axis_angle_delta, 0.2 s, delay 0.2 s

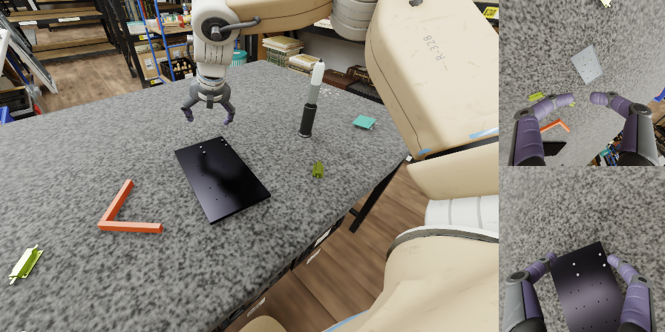R 588 -277 108, 46 -9 -88, -50 -84 -18, 81, tips 0 -48 146, 0 49 147. L 390 367 212, 34 0 -94, 81 50 30, 22, tips 0 19 130, 0 -19 131. Base. Head -38 43. Camera 116 -50 409, 57 -45 -68, -62 -79 0

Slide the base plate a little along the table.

right position: 5.1 2.6 -4.2; rotation: -0.44 -0.05 0.90 23.3; gripper: 8.1; thumb: 0.0 -0.1 0.0; index: 0.0 -0.1 -0.1
left position: 0.0 0.0 0.0; gripper: 2.2; thumb: 0.0 0.0 0.0; index: 0.0 0.0 0.0
base: 0.0 0.0 0.0
head: 0.1 0.0
